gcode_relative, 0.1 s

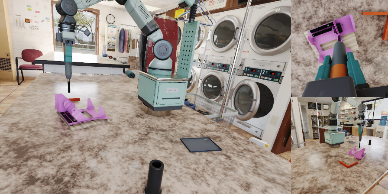R 510 -30 290, 1 0 -100, 15 -99 0, 30. Camera 500 835 371, -42 -86 -28, -91 41 10

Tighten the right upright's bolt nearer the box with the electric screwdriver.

G91 G1 X-4.5 Y3.0 Z1.1 A0.0 B0.0 C0.3 S0.0
